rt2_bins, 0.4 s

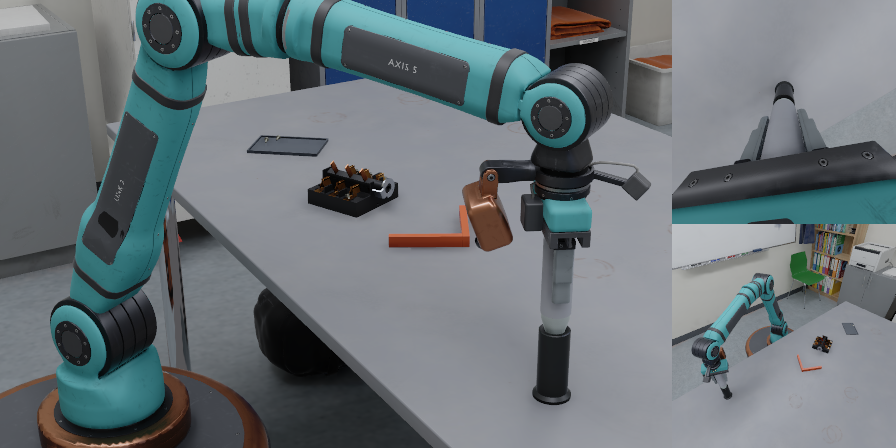R 7 -796 156, 1 1 -100, -86 -51 -1, 38. Base. Camera -1161 -1178 764, 79 47 -40, 49 -87 -3

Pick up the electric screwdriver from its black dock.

0 128 128 166 128 128 128 191 128 128 128
